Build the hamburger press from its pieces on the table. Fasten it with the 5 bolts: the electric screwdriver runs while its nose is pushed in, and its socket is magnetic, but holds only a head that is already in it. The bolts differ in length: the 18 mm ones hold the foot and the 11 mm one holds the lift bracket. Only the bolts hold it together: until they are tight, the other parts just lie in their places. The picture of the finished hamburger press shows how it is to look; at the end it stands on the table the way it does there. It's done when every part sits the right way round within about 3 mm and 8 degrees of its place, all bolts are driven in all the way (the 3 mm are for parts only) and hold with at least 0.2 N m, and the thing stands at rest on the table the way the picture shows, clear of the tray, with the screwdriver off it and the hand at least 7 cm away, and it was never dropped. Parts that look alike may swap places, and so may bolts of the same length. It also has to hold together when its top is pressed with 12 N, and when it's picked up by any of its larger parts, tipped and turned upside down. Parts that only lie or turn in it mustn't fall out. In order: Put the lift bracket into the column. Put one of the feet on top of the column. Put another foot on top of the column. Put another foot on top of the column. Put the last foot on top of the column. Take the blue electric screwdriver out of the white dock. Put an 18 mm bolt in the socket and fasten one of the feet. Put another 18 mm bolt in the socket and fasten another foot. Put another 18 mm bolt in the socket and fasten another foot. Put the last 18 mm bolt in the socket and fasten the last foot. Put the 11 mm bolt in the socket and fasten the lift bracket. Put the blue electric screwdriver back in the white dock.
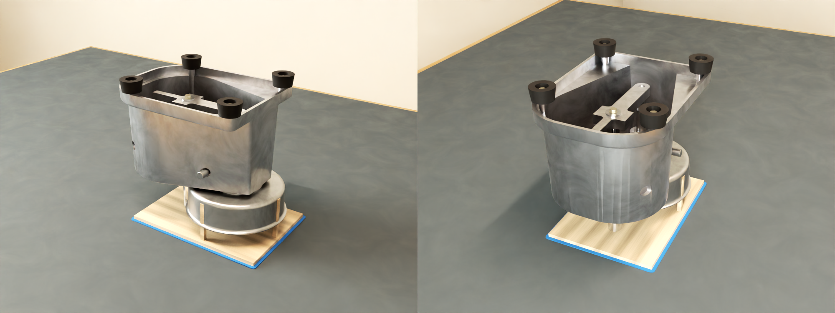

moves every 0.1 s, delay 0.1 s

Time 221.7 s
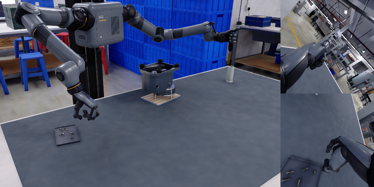C523 R436634495476596487597525504007t517530608i525562609m506544574r487540566e371532547 L647576659506501400400501494000t570406579i524461575m506463572r487461573e529585726

R488505492500517494500t500497499i500498499 L501498498m500500494r500501496
R487506492500517494500t501501498i499491496m500500499r500500499 Li500500495r500500496
R486507493500517494500t502510495i499485492m500500497r500500497 Li500500495r500500496
R486507494500517493500t503517492i499483489 Li500500495m500500494r500500496
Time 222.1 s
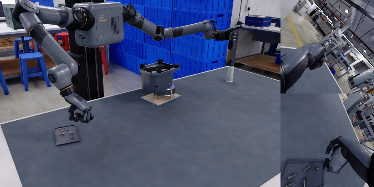C523 R431637491482598492596516478003t517531607i525555607m506544574r487541566e370530549 L647576658506502400400500494000t570406579i524462574m506464570r487462570e530584726

R487509495500517493500t499497502i500507504m500499500r500499500 L499499501i500500494
R488510494500516494500t499497503m500500503r500500503 Lr500500496
R490508494500513495500r500500503 Lm500499494r500500496
R493505496500509497500 Li500500494
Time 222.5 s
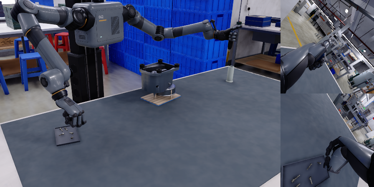C523 R426641489490599496589507455000t517533607i525557608m506544574r487540566e368531550 L647576658506502400400500494000t571407579i524463573m506465568r487463569e530584726

R496504499500506498500i500501500 Lm500499494r500500496
R498504500500505498500 L500499501r500500496
R499504499500505498500e495507501 Lm500499494
R498503499500505498500e491510504 Lr500500496
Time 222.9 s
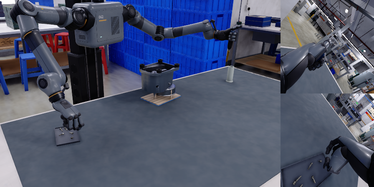C523 R425642488493600498585505447002t517533607i525559609m506544575r487540567e367532550 L647576659506502400400500494000t571407579i524463572m506466567r487465567e530584726

R495505501501506497500e488513506 Li500500494m500499494r500500496
R494509499501508496500
R493513497500509497500 Lr500500496
R494516497500506498500 Lm500499494r500500496
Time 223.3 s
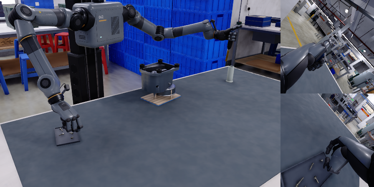C523 R423646489497600500579502439002t517533607i525559609m506544575r487540567e361541553 L647576659506502400400500494000t572407579i524464571m506467566r487466565e530584726

R497515498
R501509499 Lr500500496
Li500500494
R500500501 Lr500500496
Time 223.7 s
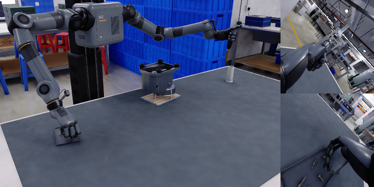C523 R422651488498600500577501436002t517533607i525559609m506544575r487540567e360545553 L647576658506502400400500494000t572407579i524464571m506467565r487466564e530584726

Lm500499494
L499499500r500500496
hold
Li500499494m500499494r500499496
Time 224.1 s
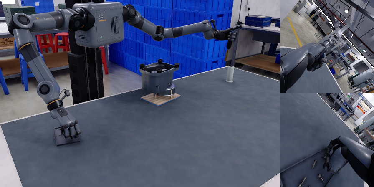C523 R422651488498600500577501436002t517533607i525559609m506544575r487540567e360546553 L647576659506502400400500494000t571407579i524465570m506468564r487467563e530584726

Lr500499496
Li500499494
Lr500499496
Li500499494
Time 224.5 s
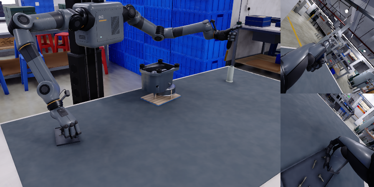C523 R422651488498600500577501436002t517533607i525559609m506544575r487540567e360546553 L647576659506502400400500494000t571406579i524466569m506469563r488468561e530584726

Lr500499496
hold
Li500499494r500499496
hold
Lr500499496
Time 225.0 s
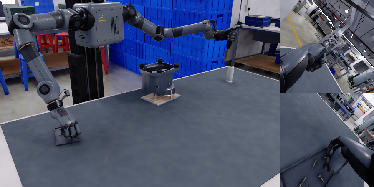C523 R422651488498600500577501436002t517533607i525559609m506544575r487540567e360546553 L647576659506502400400500494000t571406579i524466569m506469562r488468560e530584726

hold
Lr500499496
hold
hold
Lr500499496
hold
hold
hold
Lr500499496
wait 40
R499497500500502500500
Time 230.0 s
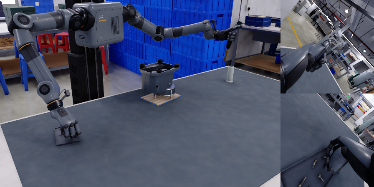C523 R422651488498600500577501436002t517533607i525559609m506544575r487540567e360546553 L647576658506502400400500494000t571406579i524466569m506469562r488469559e530584726

R499492501500505500500
R497490503500509500500
R494490504500513499500
R492492506500516499500
